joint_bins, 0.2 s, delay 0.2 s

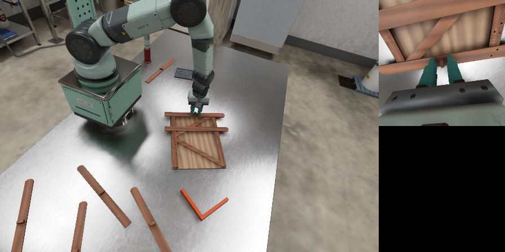R joints -12 56 19 115 -54 19 -40, 370 167 35, 0 0 -100, -89 -45 0, 26. Camera 527 -560 773, -16 64 -75, 92 37 12

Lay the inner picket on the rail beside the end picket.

132 123 133 130 130 132 124 70
